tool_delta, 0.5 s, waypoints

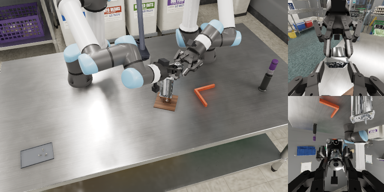R 130 710 857, 65 38 66, -72 2 69, 34. L 162 736 884, -64 38 -67, -72 1 70, 54. Camera 1043, 0 72 70, 100 1 0

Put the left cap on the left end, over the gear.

R506524519490532441467 L480476394501488490500
